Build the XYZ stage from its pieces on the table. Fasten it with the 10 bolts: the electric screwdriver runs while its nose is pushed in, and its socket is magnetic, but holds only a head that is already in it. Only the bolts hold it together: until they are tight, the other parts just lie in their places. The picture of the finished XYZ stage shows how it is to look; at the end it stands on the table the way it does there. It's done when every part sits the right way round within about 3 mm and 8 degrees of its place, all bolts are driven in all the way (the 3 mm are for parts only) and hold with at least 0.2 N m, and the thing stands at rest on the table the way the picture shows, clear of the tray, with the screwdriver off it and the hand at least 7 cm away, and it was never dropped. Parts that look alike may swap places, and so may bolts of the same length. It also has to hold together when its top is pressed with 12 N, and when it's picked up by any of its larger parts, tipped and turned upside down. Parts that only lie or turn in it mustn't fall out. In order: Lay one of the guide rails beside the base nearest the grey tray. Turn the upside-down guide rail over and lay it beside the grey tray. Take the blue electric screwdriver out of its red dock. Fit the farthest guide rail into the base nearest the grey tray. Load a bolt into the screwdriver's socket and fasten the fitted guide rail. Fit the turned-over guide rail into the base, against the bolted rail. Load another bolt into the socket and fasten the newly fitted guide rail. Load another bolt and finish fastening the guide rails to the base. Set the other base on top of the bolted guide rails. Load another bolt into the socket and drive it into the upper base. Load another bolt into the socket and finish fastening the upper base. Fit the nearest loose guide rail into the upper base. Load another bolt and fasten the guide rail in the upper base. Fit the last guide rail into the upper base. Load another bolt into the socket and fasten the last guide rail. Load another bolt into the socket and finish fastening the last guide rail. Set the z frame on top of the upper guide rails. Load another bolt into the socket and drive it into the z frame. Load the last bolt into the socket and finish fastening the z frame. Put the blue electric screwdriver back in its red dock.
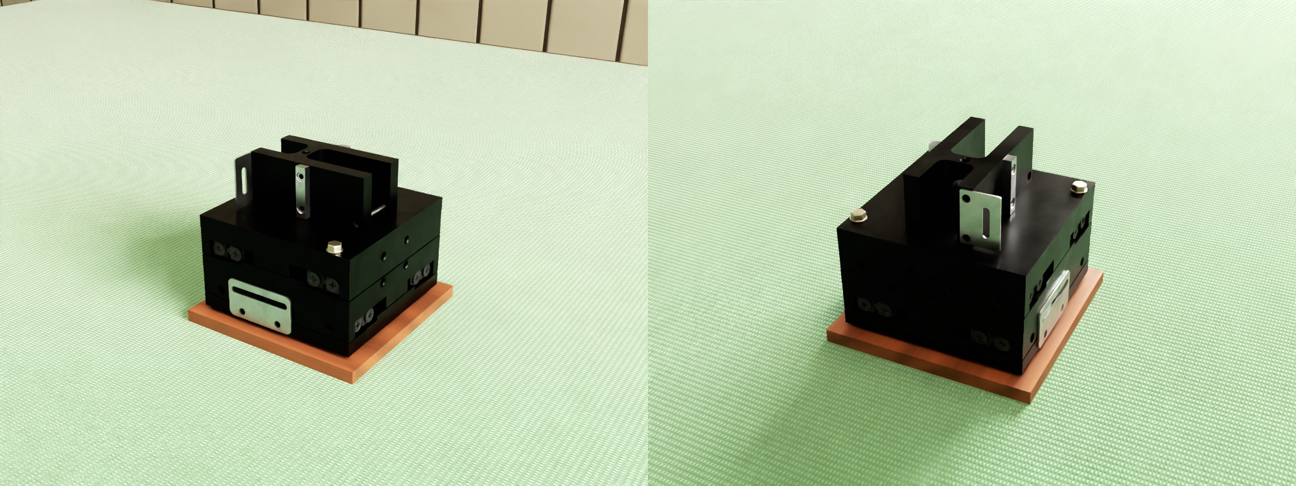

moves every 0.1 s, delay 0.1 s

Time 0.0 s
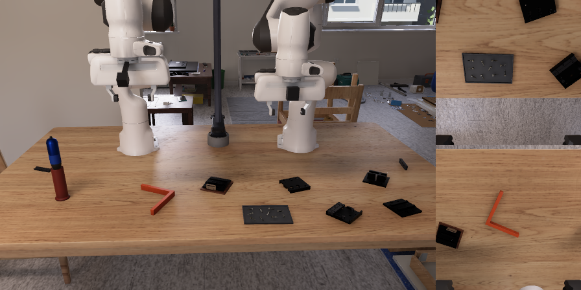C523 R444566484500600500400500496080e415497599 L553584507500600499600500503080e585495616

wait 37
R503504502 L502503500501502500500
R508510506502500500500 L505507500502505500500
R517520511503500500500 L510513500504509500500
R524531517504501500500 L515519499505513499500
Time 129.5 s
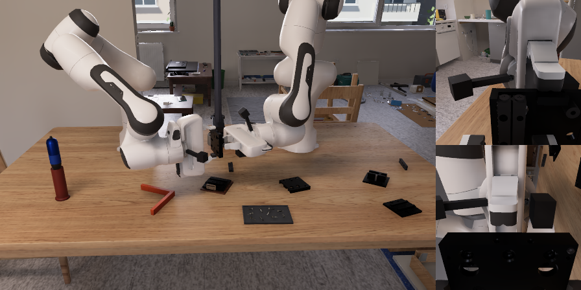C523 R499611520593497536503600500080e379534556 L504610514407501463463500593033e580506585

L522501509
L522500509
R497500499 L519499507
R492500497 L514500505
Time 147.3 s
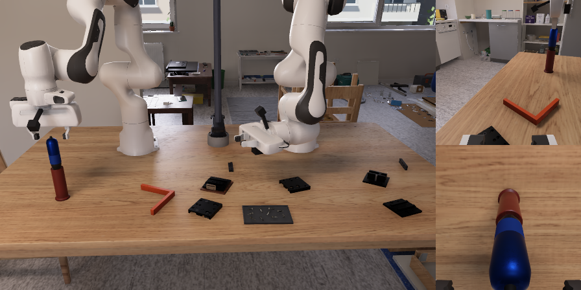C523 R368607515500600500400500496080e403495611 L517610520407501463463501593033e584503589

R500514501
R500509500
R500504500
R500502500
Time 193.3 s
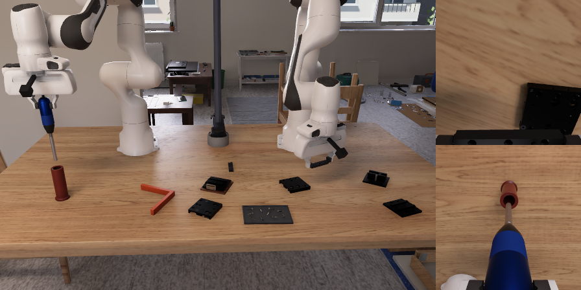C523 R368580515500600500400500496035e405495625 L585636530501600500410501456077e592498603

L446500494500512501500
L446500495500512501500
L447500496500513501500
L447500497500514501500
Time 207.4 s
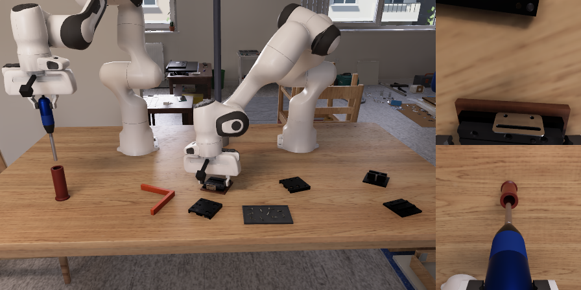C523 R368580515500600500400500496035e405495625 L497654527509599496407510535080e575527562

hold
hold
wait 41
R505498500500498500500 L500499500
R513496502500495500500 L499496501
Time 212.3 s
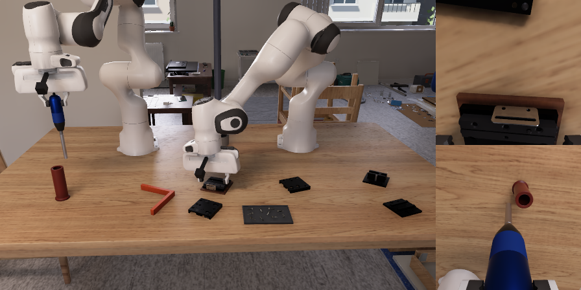C523 R378579517500600500401500483035e406496630 L496651528510599496407511535080e575526563

R552497507500481500500 L515489485496490503500
R553499507500482499500 L524490479494486503500
R554500508500482499500 L530490475493483504500
R554500508501481500500 L530490473493483504500
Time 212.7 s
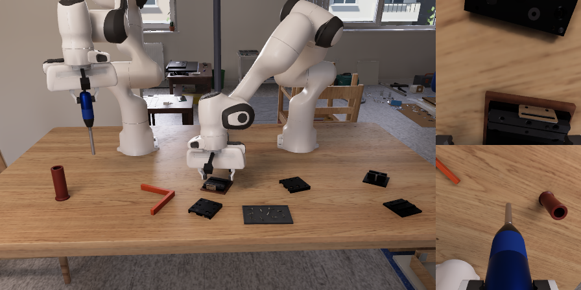C523 R401577520500600499410500457035e404497638 L502647522507599491403509521080e578521566

R554500508500481500500 L531491472493483503500
R554502509500481499500 L531491473493483502500
R554503509500481499500 L533490473492483502500
R555504509500482499500 L533491473492483501500
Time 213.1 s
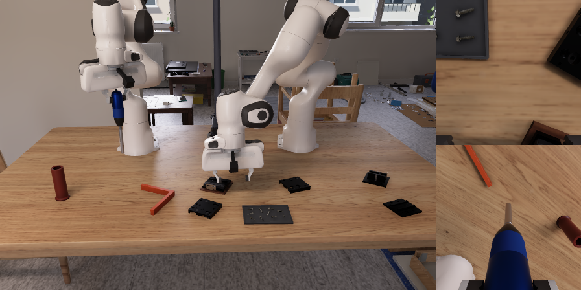C523 R424578524500600500426500433035e403498639 L515643511506598483400505494080e583516570

R555505509500482499500 L534492473492483500500
R555507509500481499500 L533491474492483500500
R554508508500481499500 L530491478492485500500
R553508506500482499500 L522494483494489499500
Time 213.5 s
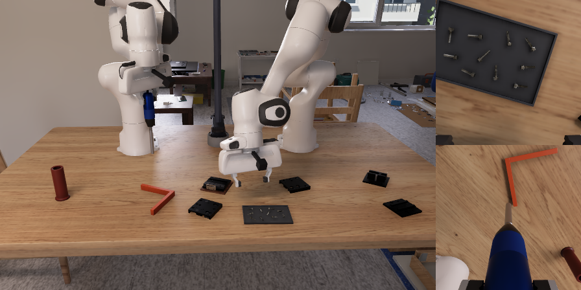C523 R448580528500600500447500415035e403497636 L529639499510596473405501468080e585513573

R552509505500482499500 L513497490497494499500
R551512506500482500500 L505498496
R546513505500483499500 L502499499499499500500
R537512505500487499500
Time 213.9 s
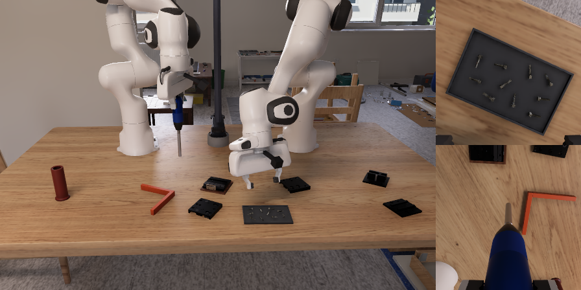C523 R470585531500600500473500404035e407495627 L536637494514594469409499458080e585512574

R524507504500492499500
R512503502500496499500 L499500500
hold
hold
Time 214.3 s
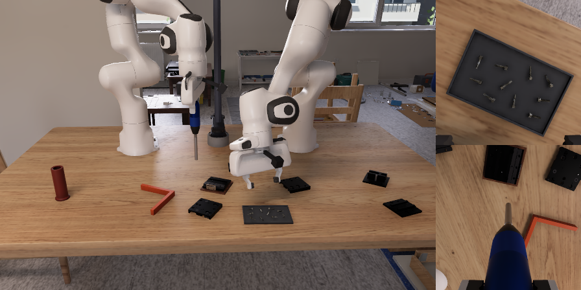C523 R481588533501600500486500401035e411495621 L536637494514594469410499457080e585512574

hold
hold
R500499500 L500500500
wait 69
L502501499501501500460
L504503498503504501460
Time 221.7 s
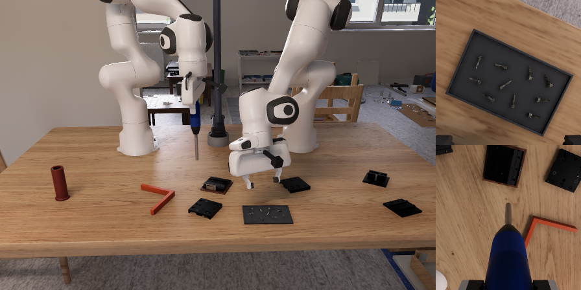C523 R482588533502600500486500401035e411495621 L536637494514594469409499458080e585512574

L508506495506507502460
L513509493509511503460
L517512491510514504460
L519513491511514504500
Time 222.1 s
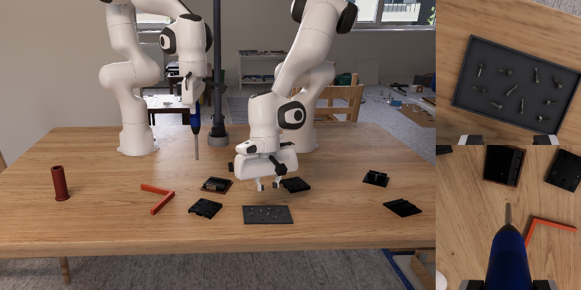C523 R482588533502600500486500401035e411495621 L540640492507597477405500470028e589514572

L519513491512514503500
L519513491512515502500
L518516493511513501500
L513519496508509501500
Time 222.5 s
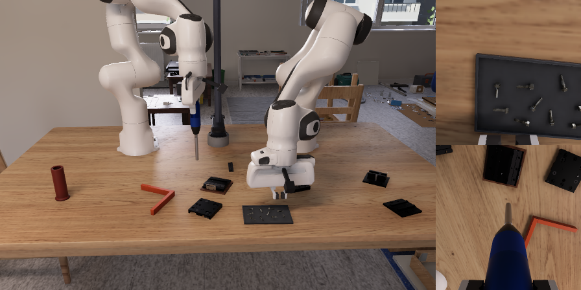C523 R482588533502600500486500401035e411495621 L548645488501600493400500492010e600521566

L507520498505506501500
L504517499
L502511500
L500505500
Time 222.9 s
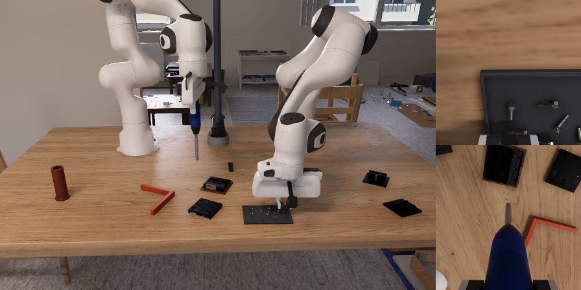C523 R482588533502600500486500401035e411495621 L552653487499600500400499500010e604528561

hold
hold
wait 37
L500501500
L500502500
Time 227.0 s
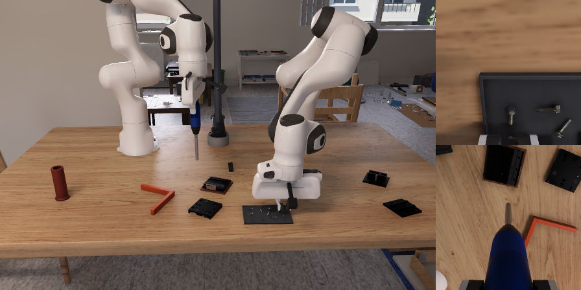C523 R482588533502600500486500401035e411495621 L551654487499600500400499499010e604529560

L499504500
L499505500500501500500
L500506500
L500505500
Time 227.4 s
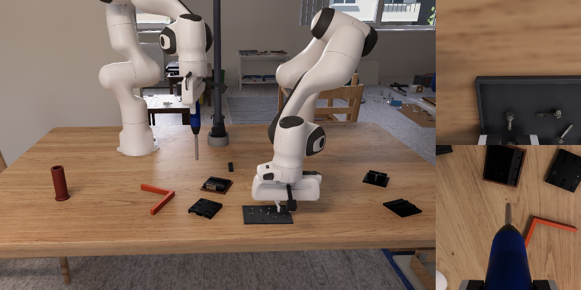C523 R482588533502600500486500401035e411495621 L551656487499600500400499500010e604530559

L499505501
L499504501
L500503500
hold
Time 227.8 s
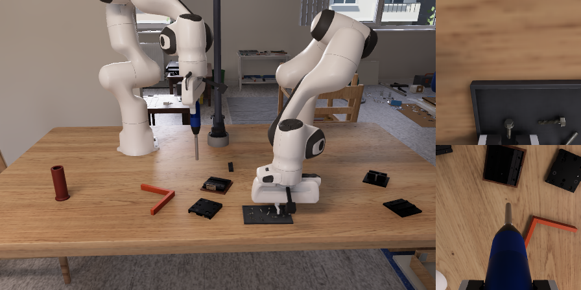C523 R482588533502600500486500401035e411495621 L551658487499600500400499500010e604531558

L499501500
hold
L500501500
hold
L500501500
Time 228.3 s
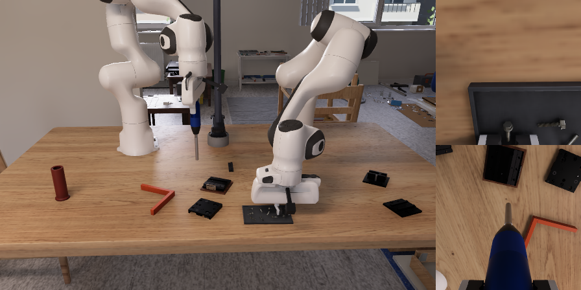C523 R482588533502600500486500401035e411495621 L551658487499600500400499500010e604531558

L500501500
L500501500
L500501500
hold
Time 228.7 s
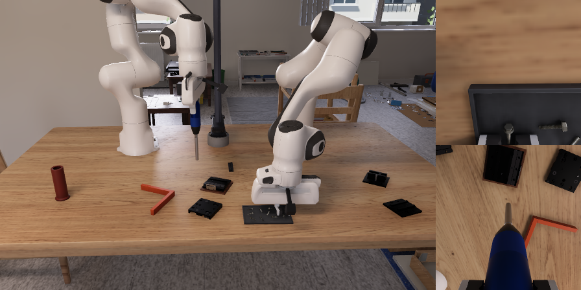C523 R482588533502600500486500401035e411495621 L551659487499600500400499500010e604531558

L500501500
hold
hold
hold
L500501500
hold
L500501500
L500502500
hold
L500500500
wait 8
L500500500500500500497
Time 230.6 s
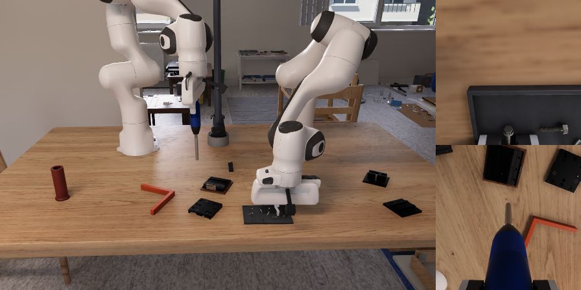C523 R482588533502600500486500401035e411495621 L551659487499600500400499500010e604532558

hold
hold
L500500500500501500497
hold
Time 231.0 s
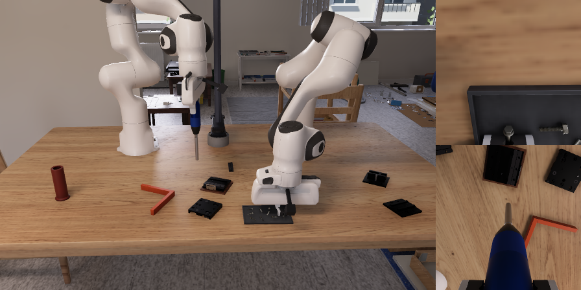C523 R482588533502600500486500401035e411495621 L551659487499600500400500500002e604532558

L500500500500500500500
hold
hold
L500500500500500500508
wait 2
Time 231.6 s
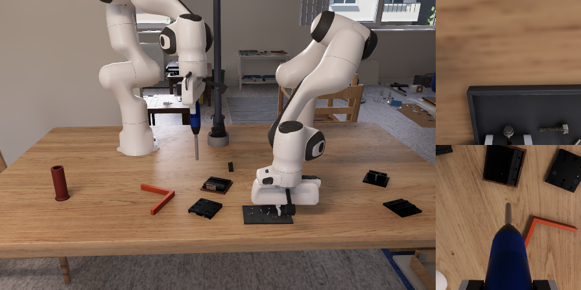C523 R482588533502600500486500401035e411495621 L551659487499600500400499501002e604532558

hold
hold
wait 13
L500497500
L500493500
